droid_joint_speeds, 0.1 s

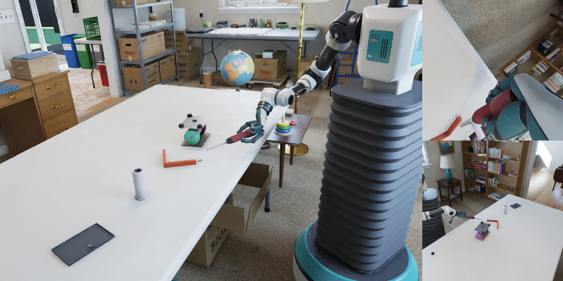R joints -24 36 120 33 -35 -113, 425 -343 79, 92 -29 -27, 8 81 -59, 23, tips 16 28 124, 24 65 125, 6 67 125, -10 43 56, -22 42 51. Torso joints 357. Base. Camera 1280 654 682, -52 -74 -43, -81 59 -4

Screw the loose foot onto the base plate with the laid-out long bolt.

[0.07, -0.21, -0.19, 0.11, 0.04, -0.33, 0.92, 0.000, 0.000, 0.000, 0.000, 0.000, 0.000, 0.000, 0.000, 0.000, 0.000, 0.000, 0.000, 0.000, 0.000, 0.000, 0.000, 0.000, 0.000, 0.00]
